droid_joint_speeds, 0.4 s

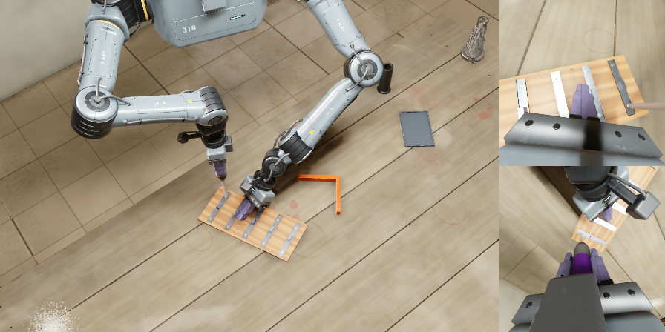R joints 88 22 -115 121 -68 -14 106, 318 -84 179, 0 2 -100, 98 -17 0, 34. L joints 47 25 -97 87 -18 -18 -126, 411 -56 26, 22 -60 -77, -94 -34 0, 0. Torso joints 671. Base. Camera 1318 -188 1563, -57 11 -81, 28 96 -7

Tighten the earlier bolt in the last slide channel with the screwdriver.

[-0.02, -0.02, -0.01, -0.03, 0.01, -0.02, -0.01, 1.00, 0.00, 0.00, 0.00, 0.00, 0.00, 0.00, 0.00, 1.00, 0.000, 0.000, 0.000, 0.000]
